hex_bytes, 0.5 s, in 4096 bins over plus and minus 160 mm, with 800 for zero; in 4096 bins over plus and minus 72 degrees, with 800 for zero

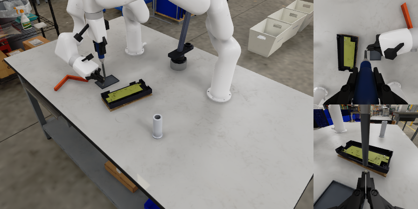R -295 748 1057, 81 36 -46, -49 0 -87, 2. L -265 562 1041, 0 100 1, -66 0 76, 34. Camera 818, 0 66 75, 100 0 0

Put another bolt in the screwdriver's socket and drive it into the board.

8007FF801800800800FFF82E862833800800800FFF
